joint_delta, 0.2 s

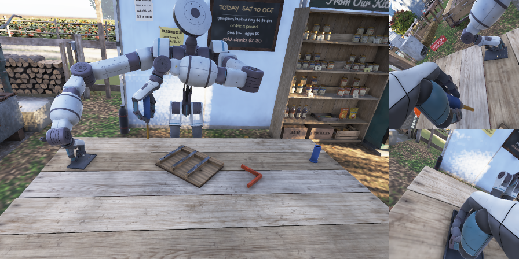R joints 86 68 -92 71 99 -100 -161, 509 -649 4, -6 -3 -100, -96 28 4, 0, tips 24 50 133, 28 66 135, 9 54 84. L joints 109 12 -82 103 66 -74 30, 620 -242 325, 6 14 -99, -50 86 10, 22, tips 21 -31 153, 33 -74 154, 8 -73 154. Torso joints 481. Base. Camera 1658 -118 750, -90 10 -43, 9 100 5

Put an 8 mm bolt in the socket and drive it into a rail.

R501503501505500498502500t501503499i501497498m500500500 L501500500500501499500485t501475493i498512495m500514494 B500500500
